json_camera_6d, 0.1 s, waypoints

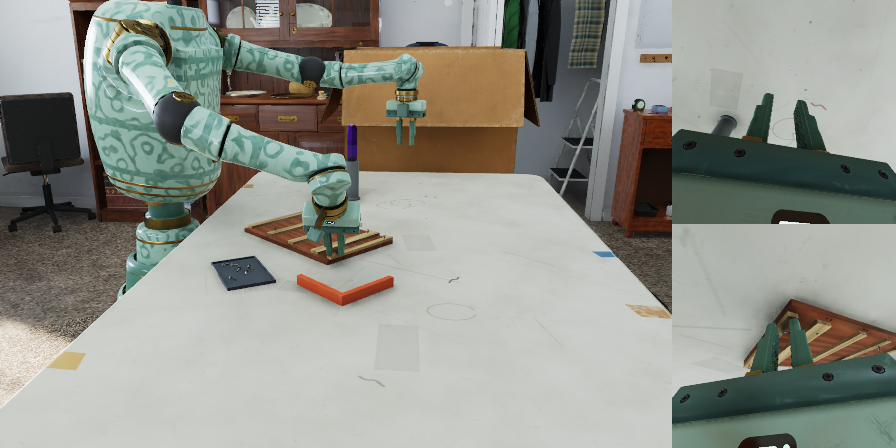R -1 53 1252, 7 68 73, -99 -3 13, 14. L 212 -253 1808, 1 95 30, 92 10 -37, 26. Base. Camera 458, -1 -95 -30
{"right": {"position": [-0.001, 0.053, 1.252], "rotation": [-0.112, 0.728, -0.676, -0.991, -0.033, 0.128], "gripper": 0.014}, "left": {"position": [0.212, -0.253, 1.808], "rotation": [0.385, -0.283, 0.878, 0.923, 0.104, -0.371], "gripper": 0.026}, "base": [0.000, 0.000, 0.000]}

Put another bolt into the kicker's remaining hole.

{"right": {"position": [-0.001, 0.053, 1.252], "rotation": [-0.114, 0.723, -0.682, -0.991, -0.036, 0.127], "gripper": 0.014}, "left": {"position": [0.211, -0.253, 1.809], "rotation": [0.393, -0.285, 0.874, 0.919, 0.111, -0.377], "gripper": 0.026}, "base": [0.000, 0.000, 0.000]}
